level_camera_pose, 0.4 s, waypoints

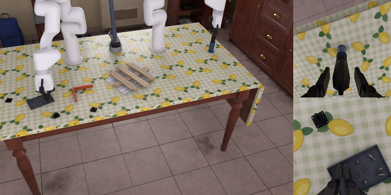R -582 1158 1342, 5 95 -30, -99 0 -15, 8. L 539 1024 1982, -1 100 0, 2 0 -100, 56. Camera 1961, 2 65 76, 100 -3 0
R354790585505595470401500485008 L635756746499600500502500400056

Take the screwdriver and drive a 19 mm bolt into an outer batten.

R354790585505595470401500485009 L635758746500600500502500400056
